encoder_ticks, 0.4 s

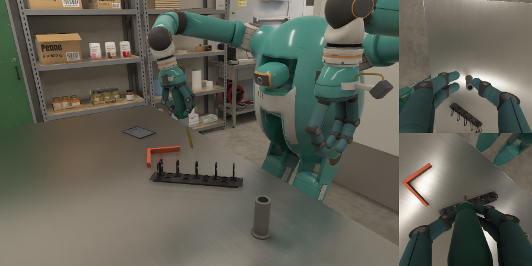R joints 106 48 -89 87 -63 81 112, 462 -83 985, -21 11 -97, -55 81 21, 26, tips 0 -22 144, 12 22 146, -12 21 146. L joints 69 93 -47 100 -80 97 26, 425 433 1041, 0 0 -100, 100 0 0, 22, tips 0 20 145, 12 -19 147, -12 -18 146. Torso joints 474. Base. Camera 883 732 1259, -48 -80 -36, -85 52 -2
3260,2598,1033,3042,1335,2968,3321,26,0,-22,144,12,22,146,-12,21,146,2836,3107,1514,3181,1142,3148,2347,22,0,20,145,12,-19,147,-12,-18,146,474,0,0,2048

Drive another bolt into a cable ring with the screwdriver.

3311,2487,984,3059,1182,2909,3420,11,0,6,131,12,-1,137,-12,2,139,2836,3107,1514,3182,1143,3147,2347,22,0,19,145,12,-19,147,-12,-19,146,474,0,0,2048
